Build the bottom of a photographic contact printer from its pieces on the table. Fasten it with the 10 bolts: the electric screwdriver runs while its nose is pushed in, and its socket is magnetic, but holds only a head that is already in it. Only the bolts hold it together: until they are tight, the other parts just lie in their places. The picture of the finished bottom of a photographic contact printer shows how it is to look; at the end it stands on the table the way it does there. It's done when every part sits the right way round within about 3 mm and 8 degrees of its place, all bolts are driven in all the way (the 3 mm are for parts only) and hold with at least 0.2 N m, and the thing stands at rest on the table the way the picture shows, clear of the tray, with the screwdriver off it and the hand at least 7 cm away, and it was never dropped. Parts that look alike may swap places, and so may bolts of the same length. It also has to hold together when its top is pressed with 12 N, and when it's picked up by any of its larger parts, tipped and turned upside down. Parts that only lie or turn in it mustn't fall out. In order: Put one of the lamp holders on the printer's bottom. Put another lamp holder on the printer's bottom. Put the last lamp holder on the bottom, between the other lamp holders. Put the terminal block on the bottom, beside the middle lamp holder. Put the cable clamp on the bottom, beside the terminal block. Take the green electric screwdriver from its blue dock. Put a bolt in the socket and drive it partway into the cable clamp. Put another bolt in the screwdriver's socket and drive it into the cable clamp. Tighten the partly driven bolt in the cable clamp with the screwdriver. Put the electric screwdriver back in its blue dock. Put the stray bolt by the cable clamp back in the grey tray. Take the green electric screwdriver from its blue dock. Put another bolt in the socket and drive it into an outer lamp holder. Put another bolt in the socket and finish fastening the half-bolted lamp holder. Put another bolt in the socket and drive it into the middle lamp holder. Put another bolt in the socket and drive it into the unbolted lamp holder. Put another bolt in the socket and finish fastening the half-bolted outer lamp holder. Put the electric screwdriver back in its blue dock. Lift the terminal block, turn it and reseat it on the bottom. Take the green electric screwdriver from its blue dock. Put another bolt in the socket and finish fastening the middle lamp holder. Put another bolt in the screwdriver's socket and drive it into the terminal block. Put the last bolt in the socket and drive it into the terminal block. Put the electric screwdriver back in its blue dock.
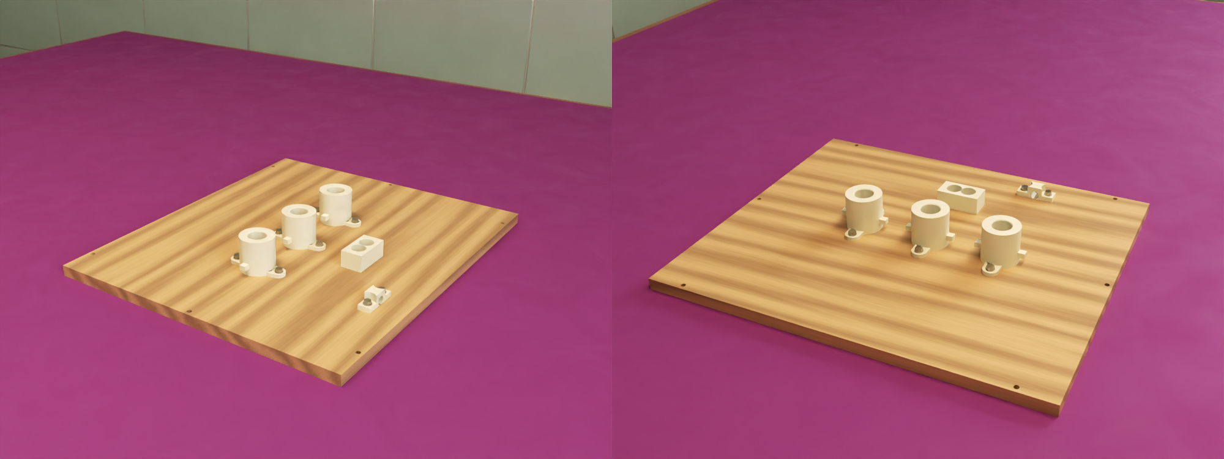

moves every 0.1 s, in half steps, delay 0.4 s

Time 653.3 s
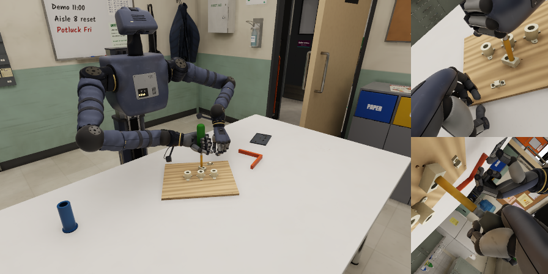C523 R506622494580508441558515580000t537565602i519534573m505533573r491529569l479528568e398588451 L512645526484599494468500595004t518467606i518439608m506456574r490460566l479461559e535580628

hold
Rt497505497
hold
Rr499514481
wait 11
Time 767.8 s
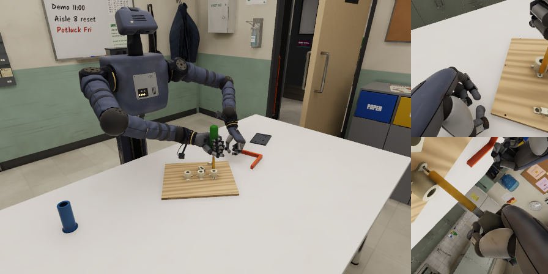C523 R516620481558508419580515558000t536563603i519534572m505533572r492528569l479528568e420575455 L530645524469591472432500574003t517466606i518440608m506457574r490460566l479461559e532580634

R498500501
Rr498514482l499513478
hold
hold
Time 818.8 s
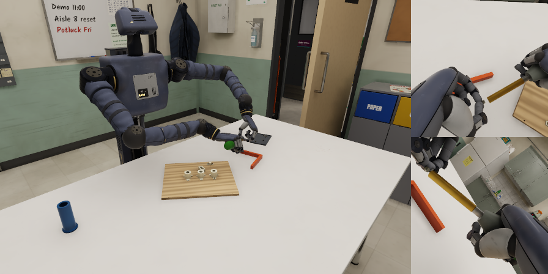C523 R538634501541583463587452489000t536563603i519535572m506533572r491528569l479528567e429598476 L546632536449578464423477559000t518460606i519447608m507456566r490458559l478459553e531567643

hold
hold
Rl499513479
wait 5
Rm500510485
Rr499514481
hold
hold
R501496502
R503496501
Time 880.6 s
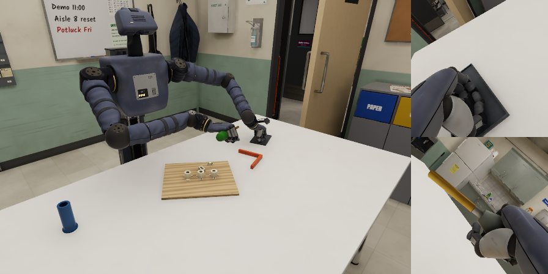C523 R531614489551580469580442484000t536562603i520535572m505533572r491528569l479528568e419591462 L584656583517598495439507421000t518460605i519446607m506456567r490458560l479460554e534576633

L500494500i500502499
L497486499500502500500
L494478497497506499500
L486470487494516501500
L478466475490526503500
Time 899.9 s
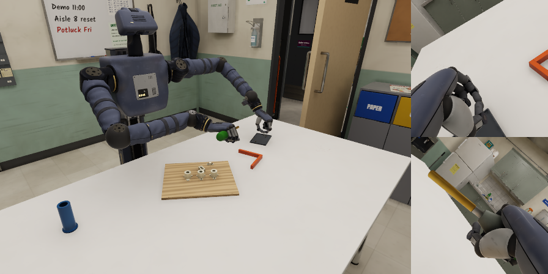C523 R531614489551580468580443485000t536562603i519535572m505533572r491528569l479528568e419591462 L581636572494598483425507565000t518460605i519446607m507457567r490459560l478459554e524555654

L506504520500556500500
L509526522500558500500
L509548522500558500500
L507570519500554500500
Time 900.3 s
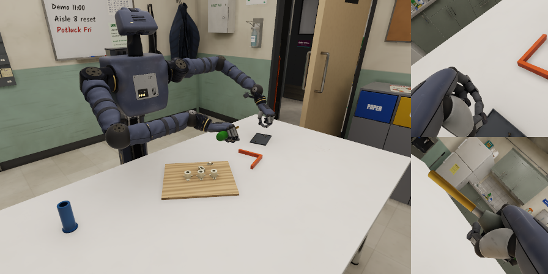C523 R531614489551580468580443485000t536562603i519535572m505533572r491528569l479528568e419591462 L582630575490598485446507584000t518460605i519446607m507457567r490459560l478459554e523553655

L504580516500548500500i500501499
L503578514500538500500
L502564512502526499500
L500546509502516499500
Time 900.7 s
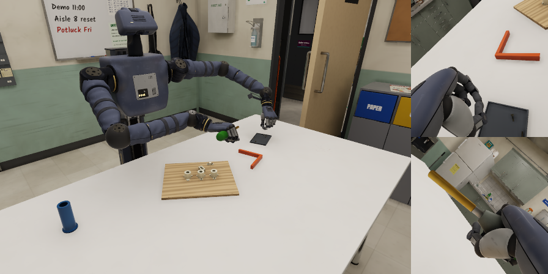C523 R531614489551580468580443485000t536562603i519535572m505533572r491528569l479528568e419591462 L583637580484598491485507599000t518460605i519446607m507457567r490459560l478459554e528560649

L500530504
L501516502
L501508502
hold
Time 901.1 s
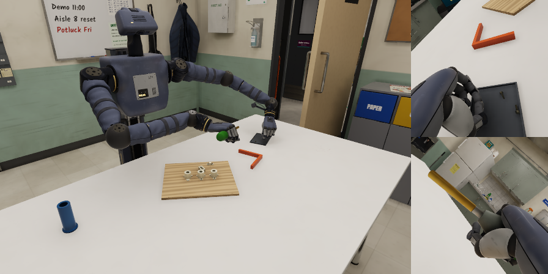C523 R531615489551580468580443485000t536562603i519535572m505533572r491528569l479528568e419591462 L584652583482598495510507599000t518460605i519446607m507457567r490459560l478459554e533573637

Li500501500
Li500501500
L500498500500502500500t500501500i500499500
Lt500503500i500497500
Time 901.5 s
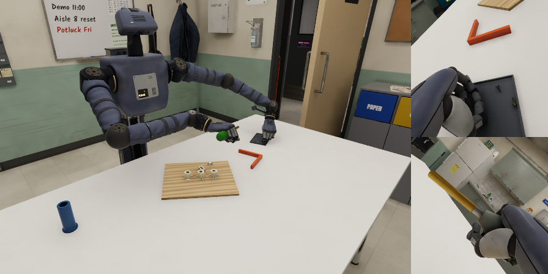C523 R531614489551580468580443485000t536562603i519535572m505533572r491528569l479528568e419591462 L584655583482598495511507599000t518460605i519446607m507457567r490459560l478459554e533576634

Lt500504500i499496500
Lt500504501i499496501m500500502r500500502l500501502
Lt499503501i499497501m500499504r500502503l500502503
Lt500503501r500502504l500501504
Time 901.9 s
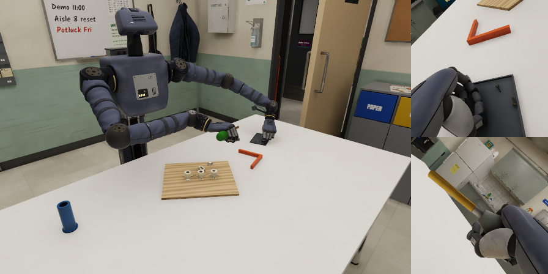C523 R531614489551580468580443485000t536562603i519535572m505533572r491528569l479528568e419591462 L584655583482598495512507599000t518460605i519446607m507457567r490459560l478459554e533576634

Lt500502501i500499500m500499503l501501503
L498500501r500500502
Ri503511483 Lm499500502r500500502
Ll500500501
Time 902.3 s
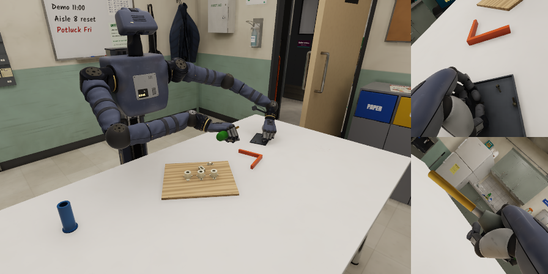C523 R531614489551580468580443485000t536562603i519535572m505533572r491528569l479528568e419591462 L584655583482598495512507599001t518465606i518441608m507456570r490460562l478461557e533576634

Lr500499501
Ri502511483 Lm500501501
hold
Lm500500501
Lt499500500
hold
L499496498
L499492498
L504482498500496500500
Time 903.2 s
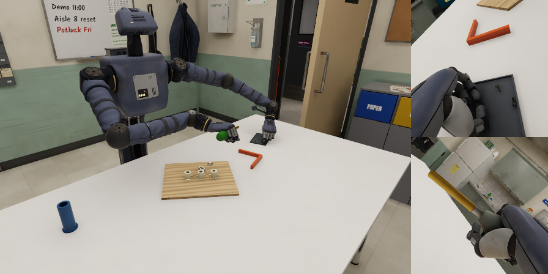C523 R531614489551580468580443485000t536562603i520535572m505533572r491528569l479528568e419591462 L584655583482598495512507599003t518466606i518440608m506456574r490460566l478461560e533576634

L510472497500490500500
L521460496499480498500
L537450497499468498500
Rr499514481 L550444497500456500500e499466516
L562442497500446500500
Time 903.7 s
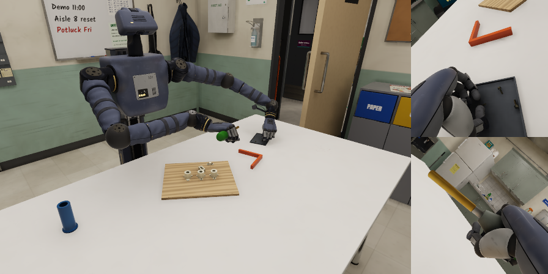C523 R531615489551580468580443485000t536562603i520535572m505533572r491528569l479528568e419591462 L585653583482598495510507599003t517466606i518440608m506456574r490460566l478461560e533576635

L565442495500438500500
L564444494500436500500
L558448495499436498500
L544458498499436498500
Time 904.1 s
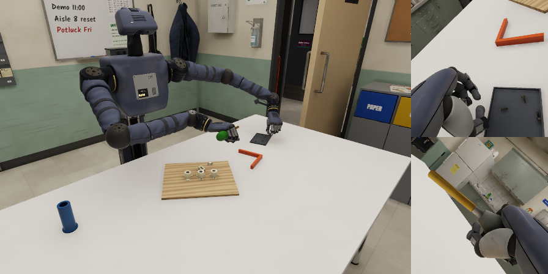C523 R531614489551580468580443485000t536562603i520535572m505533572r492528569l479528568e419591462 L594642582484598491484507598003t517466606i518440608m506456574r490460566l478461560e533570638

L528472501500436500500
L513484502500442500500
Ri501511483 L503492501499446498500
Rr498514482 L497496499499448498500
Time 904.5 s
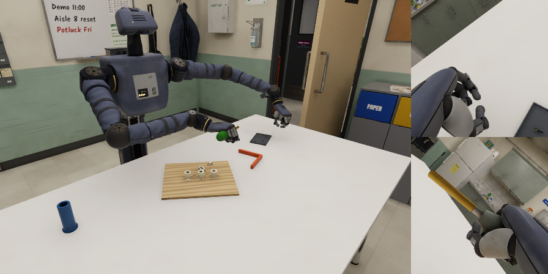C523 R531615489551580468580443485000t536562603i520535572m505533572r492528569l479528568e419591462 L607631580490598485441507580003t517466606i518440608m506456574r490460566l478461560e532564642

L496498500498450501500
L494500501498448501500
Ri502511483 L493502504500444500500
L490502503500438500500
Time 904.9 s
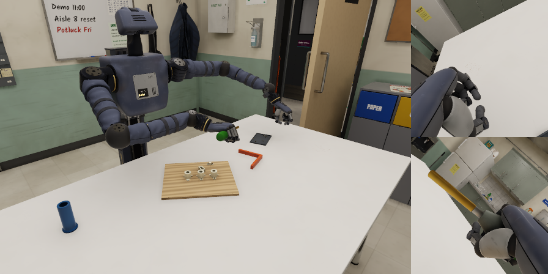C523 R531615489551580468580443485000t536562603i519535572m505533572r492528569l479528568e419591462 L610628581498598482413507549003t517466606i518440608m506456574r490460566l478461560e529560647

L481506503500436500500
L467514506500434500500
L450526508500434500500
L437534508500434500500
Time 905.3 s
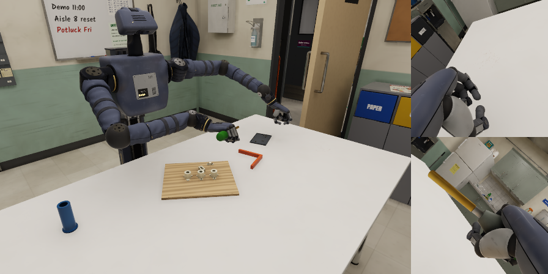C523 R531614489551580468580443485000t536562603i519535572m505533572r491528569l479528568e419591462 L609629581504598482401507512003t517466606i518440608m506456574r490460566l478461560e528558648

L424540510501434502500
L420542510501436502500
L427538511501444502500e515520472
L438532510501454502500
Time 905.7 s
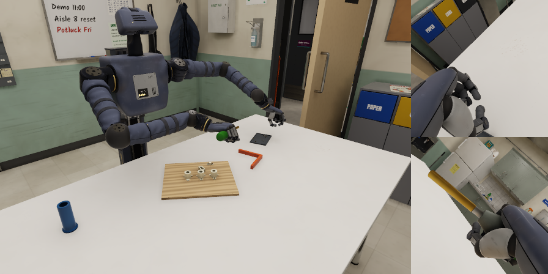C523 R531614489551580468580443485000t536562603i519535572m505533572r491528569l479528568e419591462 L601632582513598486407507465003t517466606i518440608m506456574r490460566l478461560e530560646

L454524506501466502500
L469516505502476504500
L485508501
hold
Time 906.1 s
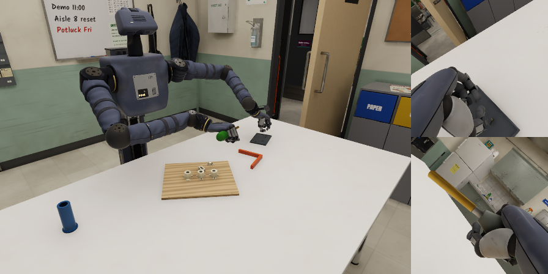C523 R531615489551580468580443485000t536562603i519535572m505533572r491528569l479528568e419591462 L586640585518598492430507429003t517466606i518440608m506456574r490460566l478461560e532565641

hold
L498500501
hold
Ri502511483
